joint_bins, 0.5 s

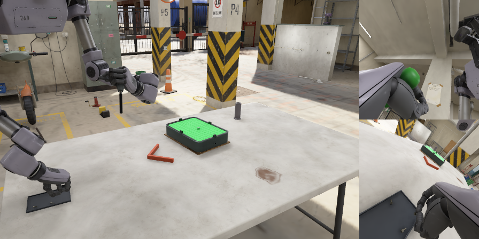R joints -8 8 80 48 -64 -85, 315 -227 33, -1 1 -100, 37 93 1, 0, tips 15 40 108, 21 50 109, 5 44 66, -12 42 58, -27 39 53. L joints 12 -1 79 126 -104 -26, 359 16 444, -72 -68 15, -54 40 -74, 0, tips 15 -22 123, 19 -28 115, 5 -43 76, -11 -39 75, -26 -36 73. Torso joints 670. Base. Camera 1067 -744 641, -42 83 -37, 90 45 -1

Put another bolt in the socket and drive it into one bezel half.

149 135 133 149 98 187 0 128 128 128 128 128 128 128 128 128 128 128 128 128 128 128 135 123 115 126 124 118 0 128 128 128 128 128 128 128 128 128 128 128 128 128 128 128 128 128 128 128
